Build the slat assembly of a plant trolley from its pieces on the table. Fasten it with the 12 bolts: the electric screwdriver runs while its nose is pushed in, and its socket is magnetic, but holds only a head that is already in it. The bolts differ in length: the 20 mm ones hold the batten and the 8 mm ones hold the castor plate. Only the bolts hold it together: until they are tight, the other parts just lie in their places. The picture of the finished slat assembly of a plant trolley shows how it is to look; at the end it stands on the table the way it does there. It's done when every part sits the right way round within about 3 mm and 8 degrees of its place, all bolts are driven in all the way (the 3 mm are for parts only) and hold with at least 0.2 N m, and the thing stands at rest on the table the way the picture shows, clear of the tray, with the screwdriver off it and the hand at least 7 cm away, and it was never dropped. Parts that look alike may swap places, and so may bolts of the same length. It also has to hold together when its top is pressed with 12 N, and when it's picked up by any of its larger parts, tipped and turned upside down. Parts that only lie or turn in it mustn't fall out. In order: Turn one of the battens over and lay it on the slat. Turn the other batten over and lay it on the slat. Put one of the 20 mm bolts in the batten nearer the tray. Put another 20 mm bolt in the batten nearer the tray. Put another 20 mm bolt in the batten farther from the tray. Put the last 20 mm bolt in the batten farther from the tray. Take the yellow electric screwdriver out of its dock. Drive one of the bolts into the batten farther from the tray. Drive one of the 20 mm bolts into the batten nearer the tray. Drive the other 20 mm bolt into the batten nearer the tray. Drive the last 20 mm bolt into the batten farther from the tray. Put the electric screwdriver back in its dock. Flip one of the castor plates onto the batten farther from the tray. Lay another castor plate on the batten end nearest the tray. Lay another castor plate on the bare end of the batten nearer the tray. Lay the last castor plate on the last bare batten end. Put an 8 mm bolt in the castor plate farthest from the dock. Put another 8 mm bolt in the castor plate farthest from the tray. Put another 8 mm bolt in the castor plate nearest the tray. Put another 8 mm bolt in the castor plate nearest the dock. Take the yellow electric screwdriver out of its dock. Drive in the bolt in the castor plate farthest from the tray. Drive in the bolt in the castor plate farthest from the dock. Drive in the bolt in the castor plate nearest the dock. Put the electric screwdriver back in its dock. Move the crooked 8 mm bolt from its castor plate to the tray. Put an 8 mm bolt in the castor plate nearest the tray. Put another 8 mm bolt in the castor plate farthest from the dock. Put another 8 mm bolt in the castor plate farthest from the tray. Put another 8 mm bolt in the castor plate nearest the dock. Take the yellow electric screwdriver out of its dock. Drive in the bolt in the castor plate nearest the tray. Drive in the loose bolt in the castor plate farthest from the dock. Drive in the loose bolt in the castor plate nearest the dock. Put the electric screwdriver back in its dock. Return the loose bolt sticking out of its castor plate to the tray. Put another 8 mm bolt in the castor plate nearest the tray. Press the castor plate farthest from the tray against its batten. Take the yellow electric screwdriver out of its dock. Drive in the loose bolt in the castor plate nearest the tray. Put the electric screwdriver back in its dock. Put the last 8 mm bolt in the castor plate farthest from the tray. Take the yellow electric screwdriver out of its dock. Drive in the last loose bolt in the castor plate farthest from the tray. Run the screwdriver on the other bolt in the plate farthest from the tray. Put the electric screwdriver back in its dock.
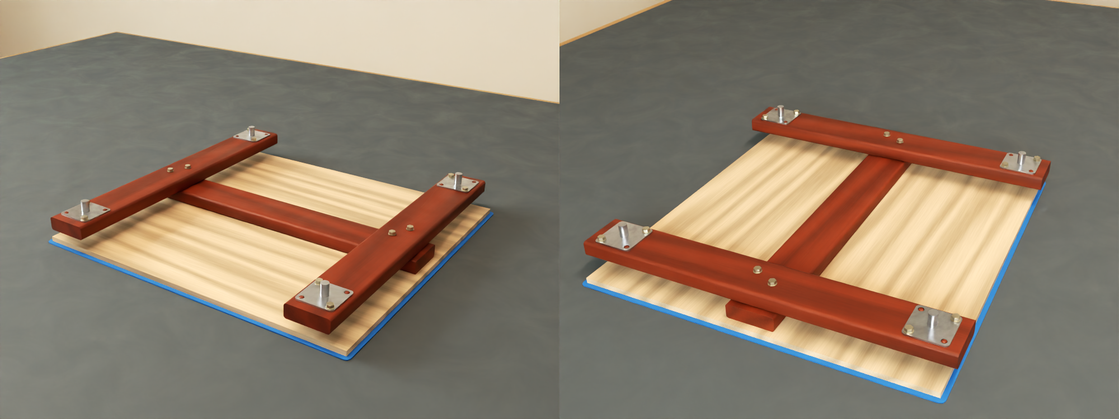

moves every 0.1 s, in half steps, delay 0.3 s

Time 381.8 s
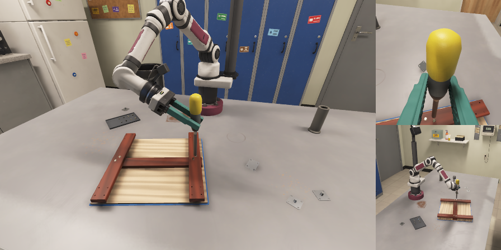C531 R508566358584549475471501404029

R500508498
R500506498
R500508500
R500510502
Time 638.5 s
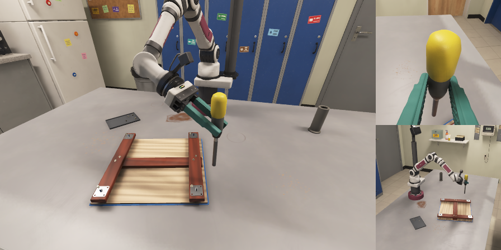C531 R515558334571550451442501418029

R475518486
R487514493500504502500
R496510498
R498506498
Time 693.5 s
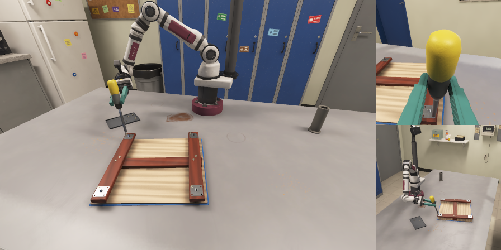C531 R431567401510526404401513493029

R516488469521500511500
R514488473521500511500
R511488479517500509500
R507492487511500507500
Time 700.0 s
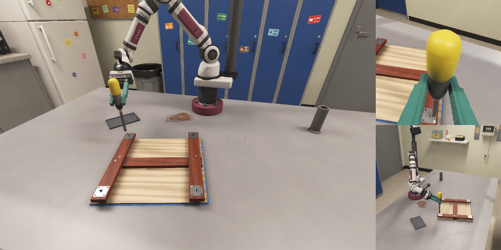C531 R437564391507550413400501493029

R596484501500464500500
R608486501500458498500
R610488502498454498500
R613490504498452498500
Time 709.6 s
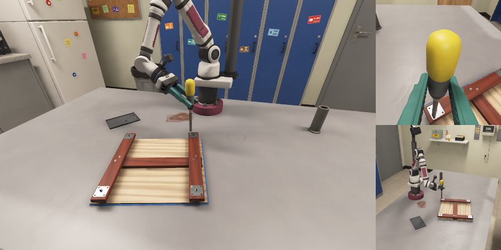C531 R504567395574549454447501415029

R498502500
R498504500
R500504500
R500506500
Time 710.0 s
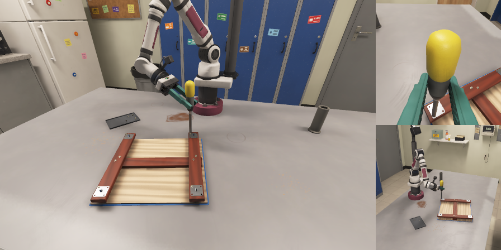C531 R504568395574549454447501415029

R502508500
R502508500500498500500
R502508500
R500508500
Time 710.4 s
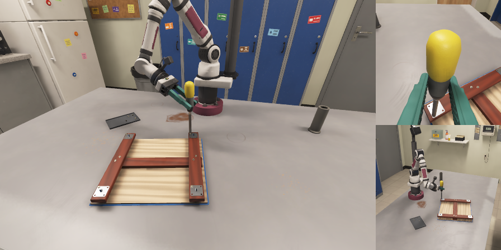C531 R503569395574549454447501415029

hold
hold
hold
hold
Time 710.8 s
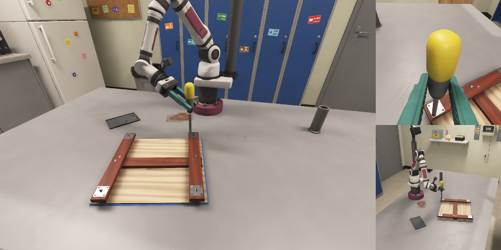C531 R503570395574549455448501415029

hold
R502506500
R500506500
hold
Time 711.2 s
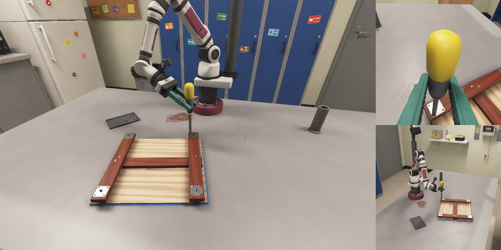C531 R503570395574549455448501415029

hold
hold
hold
R502506502
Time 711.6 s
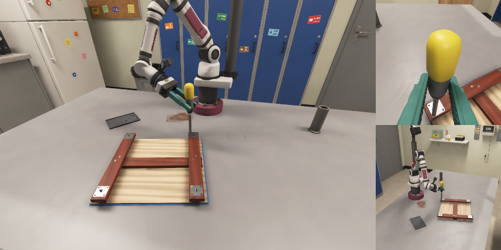C531 R503570395575549455448501415029

hold
hold
hold
R500506502
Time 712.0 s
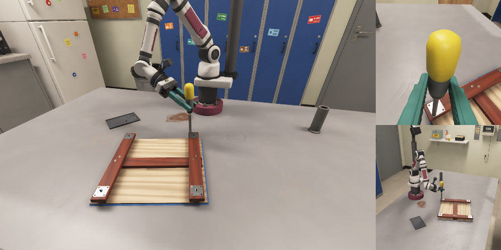C531 R503570395574549454447500415029

hold
R502506500
hold
hold
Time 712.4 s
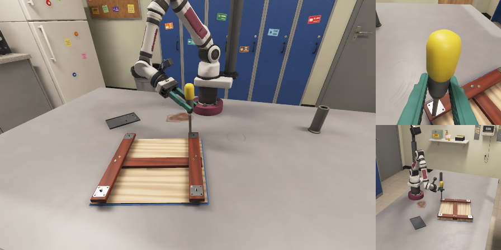C531 R503570395574549454448500415029

R502506500
hold
hold
hold
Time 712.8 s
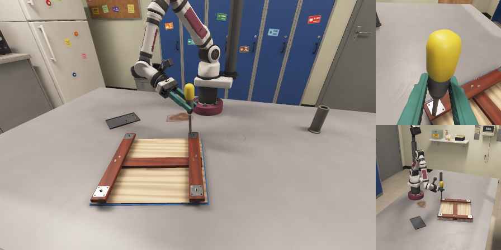C531 R503570395574549454448500415029

hold
hold
hold
hold
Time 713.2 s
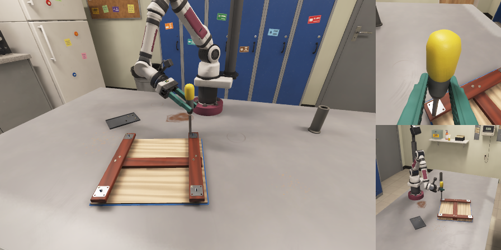C531 R503571395575549455449500414029

hold
hold
hold
hold
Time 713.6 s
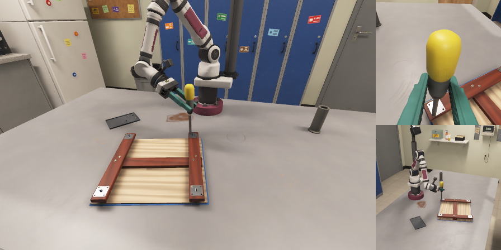C531 R503571395574549455448500415029

hold
hold
hold
R502504500
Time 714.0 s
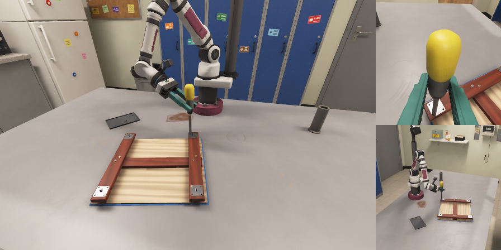C531 R503571395574549455448500415029

R502500500
R502496500
R504488500
R512480497500498500500
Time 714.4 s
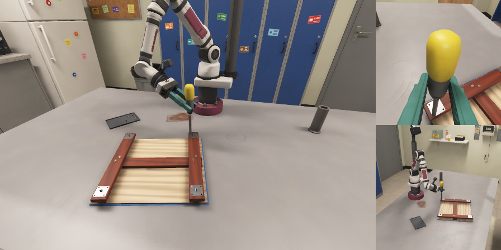C531 R503571395574549455448501415029

R524470494500496498500
R539466491500492498500
R557462486500486500500
R575462481500482500500
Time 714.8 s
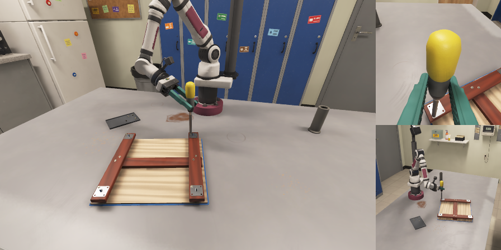C531 R505567395574550455448501414029

R589466482498480498500
R601470485498478496500
R605472487500478498500
R605472489500478498500
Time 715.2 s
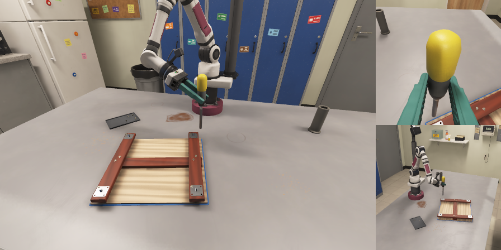C531 R519560391578551464458501409029

R604472493498478498500
R604474497498478498500
R606476501500478498500
R607478507500478496500
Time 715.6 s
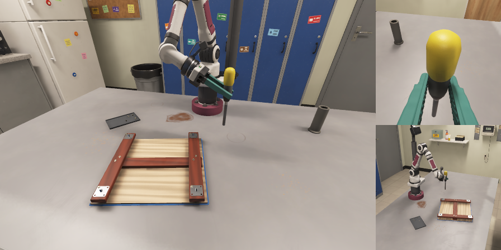C531 R541554388583550477473501404029

R605478513500478496500
R606478519500480498500
R608480521500480498500
R610480521500480498500
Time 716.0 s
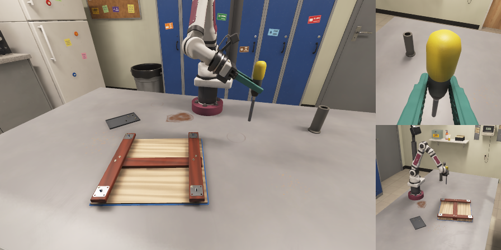C531 R564550389586550492490501401029

R606480523500480498500
R606480525500480496500
R606482527500480496500
R604484531500480498500
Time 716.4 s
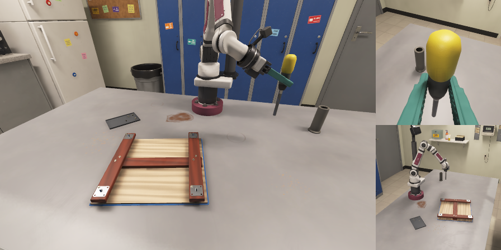C531 R588546393586551505505501400029

R603486535500480498500
R603486541500480498500
R599486545500482498500
R591492546500482496500
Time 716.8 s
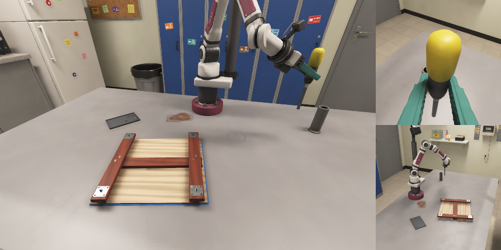C531 R610543399584551518520501402029

R581504541500484496500
R566520534500488498500
R548534523500492498500
R529550514500494498500
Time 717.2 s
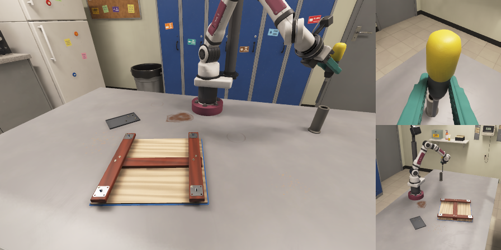C531 R631542408581550530534501406029

R512564505
R504574502
R502576500
R502574500
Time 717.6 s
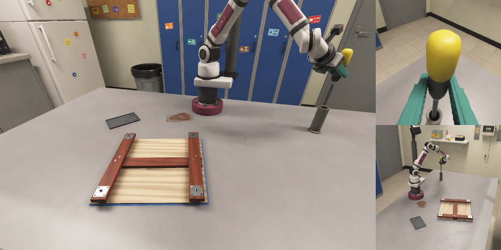C531 R640550413580549535540501408029

R502568498
R500556498
R498544498
R498532498
